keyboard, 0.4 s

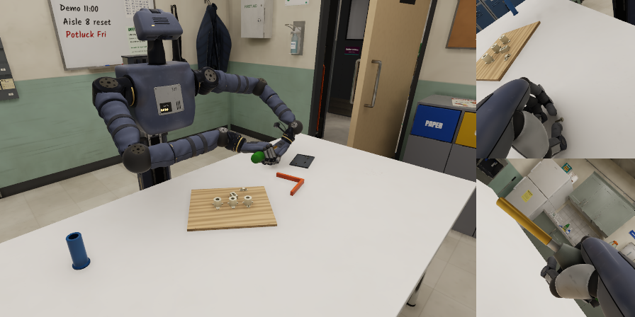R 128 461 952, 52 80 -30, 81 -58 -14, 0, tips 36 63 103, 20 35 72, 5 33 72, -8 28 69, -21 28 68. L 163 622 1323, -17 98 8, 72 7 69, 3, tips 17 -33 107, 18 -60 107, 7 -43 74, -10 -40 66, -21 -39 59. Camera 624, 0 41 91, 100 0 0

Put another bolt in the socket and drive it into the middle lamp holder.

L> a1 f8 w1 x3 thumb 0 -2 -1 index 0 1 0
